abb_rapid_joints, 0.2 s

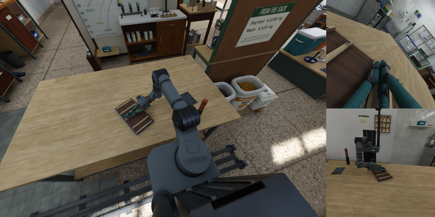R joints 9 -16 80 88 50 90 -104, 497 296 42, -29 91 -29, -9 28 96, 4. Torso joints 716. Base. Camera 8 148 778, 54 -16 -83, -29 -96 0
MoveAbsJ [8.5,-16.3,79.9,88.0,50.0,89.9,-104.4], vmax, fine, tool0;
g_MoveTo 4.4;
Set_torso [715.7];
Set_base [0.0,0.0,0.0];

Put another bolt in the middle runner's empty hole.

MoveAbsJ [8.5,-16.2,80.2,87.8,50.1,89.9,-104.5], vmax, fine, tool0;
g_MoveTo 0.3;
